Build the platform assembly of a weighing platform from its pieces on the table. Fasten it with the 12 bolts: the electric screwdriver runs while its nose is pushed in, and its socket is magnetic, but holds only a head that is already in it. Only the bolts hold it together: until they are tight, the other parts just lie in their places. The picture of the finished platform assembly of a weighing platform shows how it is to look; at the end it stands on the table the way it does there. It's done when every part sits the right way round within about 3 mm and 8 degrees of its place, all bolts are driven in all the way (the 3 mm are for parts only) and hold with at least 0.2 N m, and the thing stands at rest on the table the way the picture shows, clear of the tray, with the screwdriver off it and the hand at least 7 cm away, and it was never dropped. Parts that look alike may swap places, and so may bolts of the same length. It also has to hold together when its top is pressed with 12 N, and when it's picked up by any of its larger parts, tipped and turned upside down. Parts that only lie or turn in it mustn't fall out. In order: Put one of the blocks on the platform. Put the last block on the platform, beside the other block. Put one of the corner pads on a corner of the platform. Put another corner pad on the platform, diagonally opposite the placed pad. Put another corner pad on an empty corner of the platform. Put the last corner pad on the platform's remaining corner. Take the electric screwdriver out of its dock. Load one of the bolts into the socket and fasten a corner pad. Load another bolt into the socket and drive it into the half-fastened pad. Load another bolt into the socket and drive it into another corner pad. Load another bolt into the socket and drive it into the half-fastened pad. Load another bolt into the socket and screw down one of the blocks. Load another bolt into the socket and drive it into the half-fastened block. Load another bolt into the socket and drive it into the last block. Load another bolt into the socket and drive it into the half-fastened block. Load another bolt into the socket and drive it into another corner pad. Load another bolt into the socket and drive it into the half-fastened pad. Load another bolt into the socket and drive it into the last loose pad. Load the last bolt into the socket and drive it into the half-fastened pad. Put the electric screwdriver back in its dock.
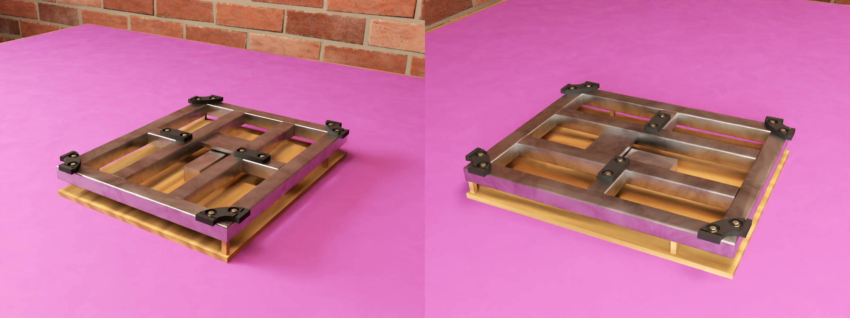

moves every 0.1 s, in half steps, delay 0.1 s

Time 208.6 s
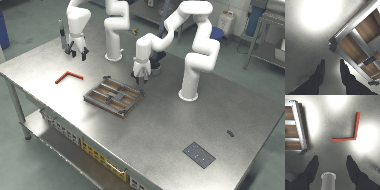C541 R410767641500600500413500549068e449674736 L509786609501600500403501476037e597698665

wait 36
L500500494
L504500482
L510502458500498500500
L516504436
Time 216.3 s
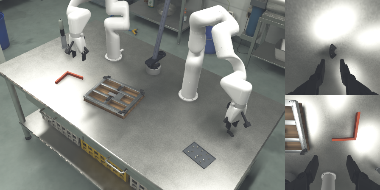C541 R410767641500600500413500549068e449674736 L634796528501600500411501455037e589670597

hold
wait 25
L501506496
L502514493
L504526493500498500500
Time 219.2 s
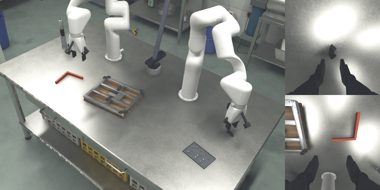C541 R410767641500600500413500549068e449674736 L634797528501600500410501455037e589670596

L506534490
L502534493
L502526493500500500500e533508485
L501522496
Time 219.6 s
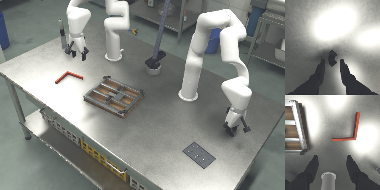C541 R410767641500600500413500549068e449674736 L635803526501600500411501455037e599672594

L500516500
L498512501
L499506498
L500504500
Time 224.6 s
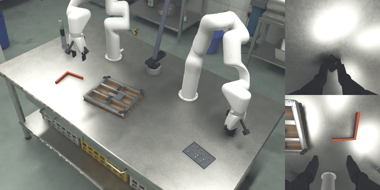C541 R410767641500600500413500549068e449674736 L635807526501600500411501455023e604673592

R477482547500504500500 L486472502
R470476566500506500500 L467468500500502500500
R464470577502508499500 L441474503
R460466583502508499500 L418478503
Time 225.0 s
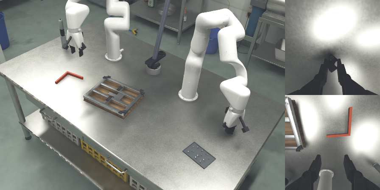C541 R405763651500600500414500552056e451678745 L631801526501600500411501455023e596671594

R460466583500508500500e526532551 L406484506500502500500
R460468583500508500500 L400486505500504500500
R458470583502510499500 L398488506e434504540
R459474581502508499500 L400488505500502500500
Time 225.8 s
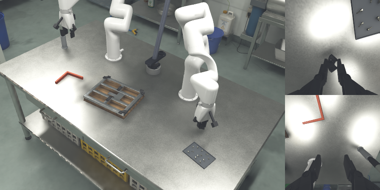C541 R387751687500600500422500562056e464690762 L590795528501600500409501459023e566672610

R462482582502508499500 L399488510500504500500
R460484585500508500500e512508507 L395486511501504502500
R459490581502508499500 L400488514
R458490585502510499500 L399490516501504502500
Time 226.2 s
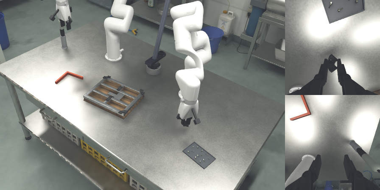C541 R379747705501600500426501567056e468692764 L568793530502600500408501460023e562675619

R460492583502508501500e501502502 L402492519e498506523
R460494585501508502500 L403492523
R460496585500508500500 L400490522500504500500
R462496582500508500500 L401490524e501504510
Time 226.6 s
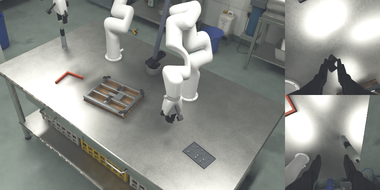C541 R370745724500600500430500572056e468692764 L546791535501600500408501462023e560676625

R465496571502508499500 L403492525501504502500
R474498550502506501500 L406492529
R485498529 L407492532500502500500
R493500512 L408494534500504500500
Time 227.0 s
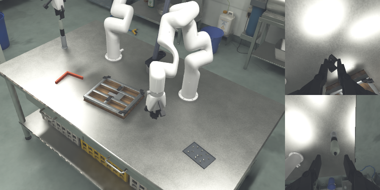C541 R362744739501600500435500576056e466691763 L525789540501600500407501464023e559677627

R499500502500500500500 L408494536
L411494540501502502500
R500500500 L407496541500504500500
L411498540
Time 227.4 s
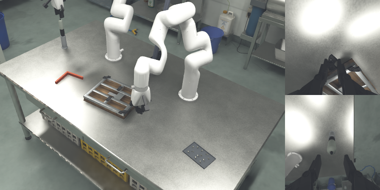C541 R362744741501600500435500576056e466691763 L505788549501600500406501467023e556679629

L410496542501502502500
L412496544501504502500
L413494545
L412498550500504500500
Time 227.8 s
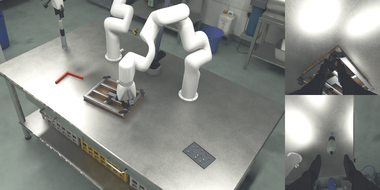C541 R362744741501600500435500576056e466691763 L485787558501600500405501469023e551683630

L416502549
L414502551501502502500
L412498552501504502500
L413496556e466534513
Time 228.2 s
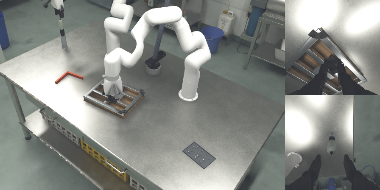C541 R362744741501600500435500576056e466691763 L466787569501600500405501470023e544688632

L417498555500502500500
L416500559
L420500556500504500500
L418500557501504502500
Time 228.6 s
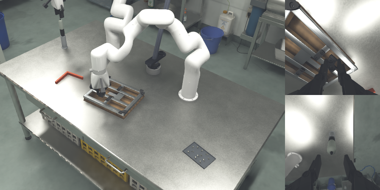C541 R362744741501600500435500576056e466691763 L447787581502600500404502472023e536696633

L417502555501502502500
L424502551501502502500e463548493
L432502547
L447502536501502502500
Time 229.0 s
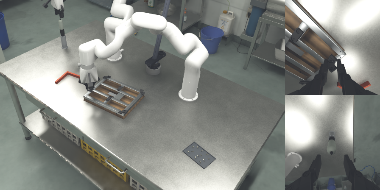C541 R362744741501600500435500576056e466691763 L430787593502600500403501474023e528705632

L471502522500502500500
L487500512
hold
hold
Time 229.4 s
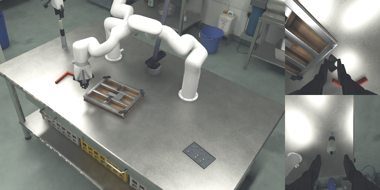C541 R362744741501600500435500576056e466691763 L422787599501600500403501476023e524711630

hold
hold
L500500500
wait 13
L501500498
L502504493
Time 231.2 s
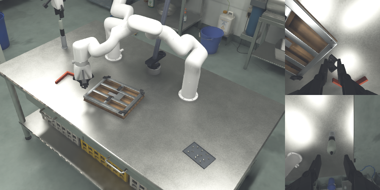C541 R362744741501600500435500576056e466691763 L422787599501600500403501476023e524711630

L502510485
L505520472
L507528465
L507530465502500499500
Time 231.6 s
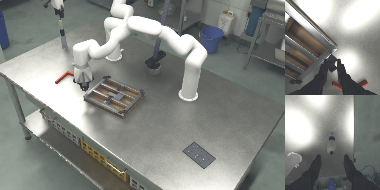C541 R362744741501600500435500576056e466691763 L423790594501600500403501476023e523711629

L505526478
L503520487
L501516496
L501512498
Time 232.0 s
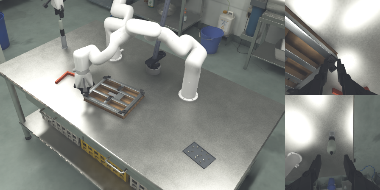C541 R362744741501600500435500576056e466691763 L424795590502600501403502476023e522712627

L502510499
L500506500
L501504502
L501504502
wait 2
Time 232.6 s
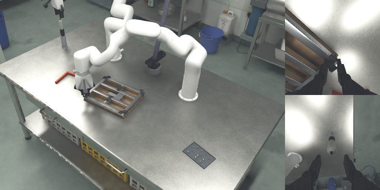C541 R362744741501600500435500576056e466691763 L424797590502600501403502476023e522713627

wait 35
L501504502502500499514
R500504500e500506506
R500510500
R501522498
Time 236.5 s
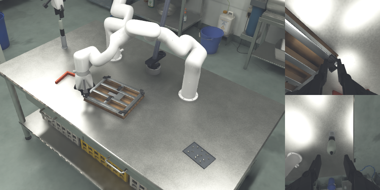C541 R362745741500600500435500576056e466691763 L424797590502600501403502476027e522713627

R501534498
R502544499
R500542500
R499536496500500500500 L500498500
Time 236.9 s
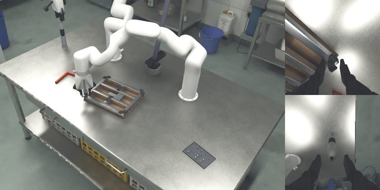C541 R362751741501600500435501576056e466692764 L424798590502600501403502476037e521713627

R499532498 L500494500
R499526498e498508509 L499484504
R500526500 L498470509
R500524500 L493460522
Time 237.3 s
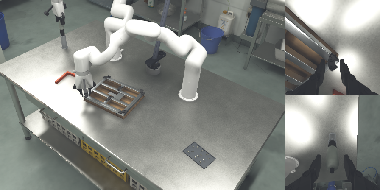C541 R362758740501600500435501576056e465693766 L424796591502600501403502476037e522713627

R499522498 L490454534
R500520500 L491462536
R500512500 L494474524
R501504502 L499492511
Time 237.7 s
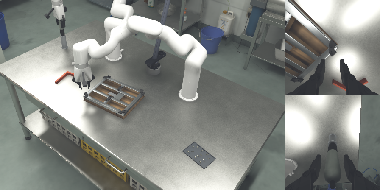C541 R362764740501600500435501576056e465694766 L423787597501600501403502476037e523710628

L498496507500500500500
hold
R500500500500500500460 L500500500
R499500498500500500460
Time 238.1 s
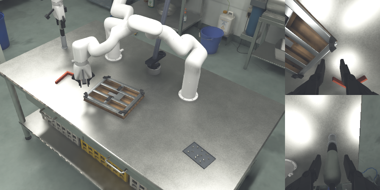C541 R362764740501600500435501576056e465694766 L422786598502600501403502476037e524710628

R500500500500500500460
R500500500500500500460
R500500500500500500460
hold
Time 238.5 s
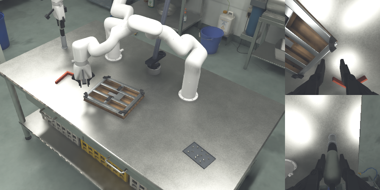C541 R362764740501600500435501576031e465694766 L422786598502600501403502476037e524710628

hold
hold
hold
hold
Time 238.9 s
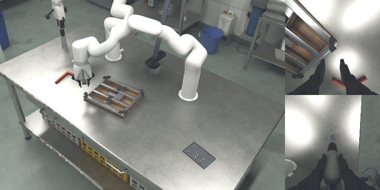C541 R362764740501600500435501576031e465694766 L422786598502600501403502476037e524710628

hold
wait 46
L501500498e500504506
L506500492500504500500
L515500479498510501472
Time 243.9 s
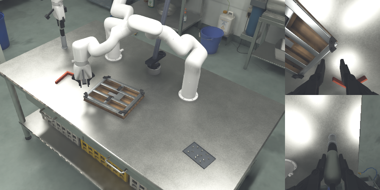C541 R362764740501600500435500576031e465694766 L422786598502600501403502476037e524710629

L528498456498518499500
L540498440498526499500
L547498428498530499500
L553496426498534499500
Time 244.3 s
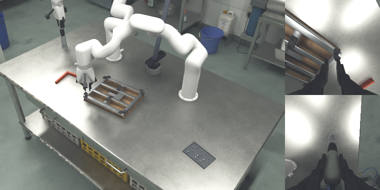C541 R362764740501600500435500576031e465694766 L429786588502600499400502491015e526706629

L556498421497536497500e516472490
L557500419497536497500
L557500425497534497500
L562496420497536497500
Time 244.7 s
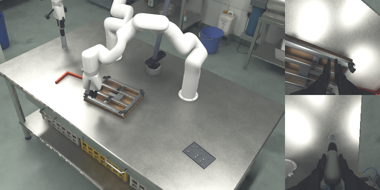C541 R362764740501600500435500576031e465694766 L442786571504600497402504519009e529700626

L561500424499536496500e514476482
L563502426499534496500
L563502426497534497500
L565498423497536497500
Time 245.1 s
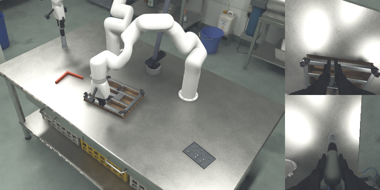C541 R362764740501600500435500576031e465694766 L455786555505600494410507544009e533694621

L564500430499536496500e515480478
L565502431499536496500
L565502431498536494500
L566502429497538495500
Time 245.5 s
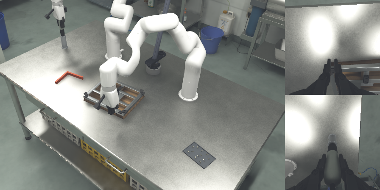C541 R362764740501600500435501576031e465694766 L470786539506599492426510567009e536689616

L568504435498536494500
L574504435498536494500e516486475
L573500438498536494500
L573500440498536494500
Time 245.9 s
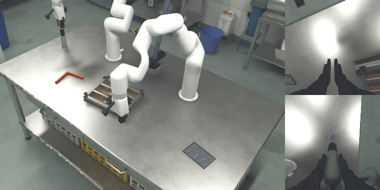C541 R362764740501600500435501576031e465694766 L485786525507599489448513584009e540685609

L573502440498536494500
L576506443498536494500
L579508446498538494500e518490475
L583506445498536494500
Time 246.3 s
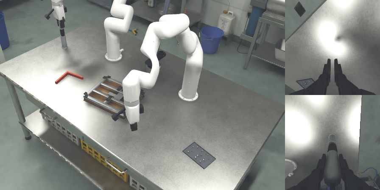C541 R362764740501600500435500576031e465694766 L502787512508599486474516595009e545682603

L581508448500536492500
L583508447500536492500
L583510454500536494500
L589508452498536494500
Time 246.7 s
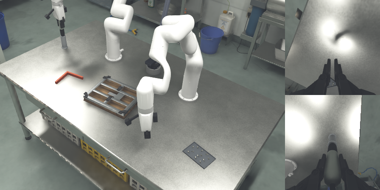C541 R362764740501600500435501576031e465694766 L520789501509598483502516599009e549680597

L585508455500536492500e516496475
L583508456500536492500
L586512459500534492500
L589514460500534492500
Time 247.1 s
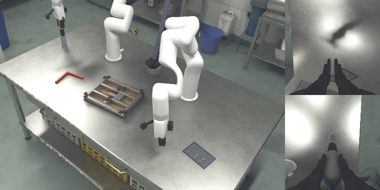C541 R362764740501600500435500576031e465694766 L539791491510598481530515594009e553679590

L584512464500536492500
L593510461500534492500
L592508466500534492500e519502470
L587510467500536492500
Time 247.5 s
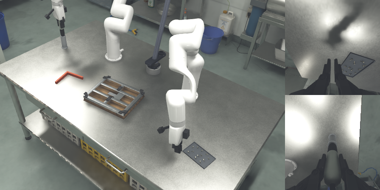C541 R362764740501600500435500576031e465694766 L559794483511597479554512583009e558679583

L591512468499534490500
L590512466499534490500
L585510468502534491500
L587508469502532491500
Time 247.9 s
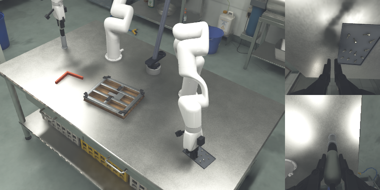C541 R362764740501600500435500576031e465694766 L578796475512596476575507566009e562680576

L579508471500528492500
L564508477500524494500
L542506485499516496500
L522500490498508499500
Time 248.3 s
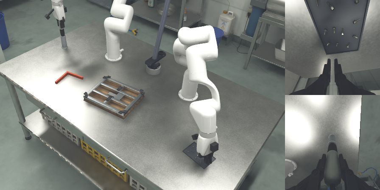C541 R362764740501600500435500576031e465694766 L594798470513596475587502550009e569682568

hold
R500500500
hold
hold
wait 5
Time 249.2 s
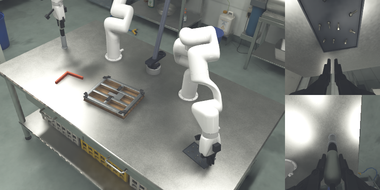C541 R362764740501600500435501576031e465694766 L596798469513596474588502548009e570682567

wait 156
R500494500 L499502504500502500500
R500484500 L495506512
R500462500 L490514523500504500500e508492508
R498438501 L483518531500506500500
R498426499 L487522528500506500500
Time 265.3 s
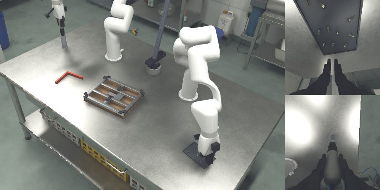C541 R362761740501600500435501576031e466693766 L594799472512596474588502547009e571682568

R499426498e496492493 L488520518500504500500e506500498
R499422498 L498518509
R501422498 L501514504
R508432492 L500510500
